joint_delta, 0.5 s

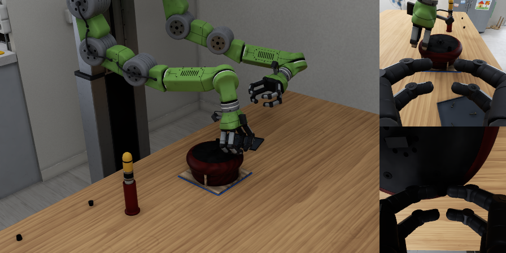R joints -20 5 52 39 24 -99 -40, 601 -36 97, 26 -2 -97, 0 100 -2, 10, tips 19 -13 131, 18 13 130, -18 12 130, -18 -12 129. L joints 27 8 51 23 127 -148 42, 513 182 190, 1 -95 -31, -100 -1 0, 26, tips 18 21 131, 18 -21 131, -18 -20 130, -18 21 130. Torso joints 745. Base. Camera 1486 -1151 883, -64 64 -43, 72 69 -4

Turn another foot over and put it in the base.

R500500500500500500500510t500494500i500506500m500506501r500494501 L500499501501499500500501t500499500i500500500m500500500r500500500 B500500500
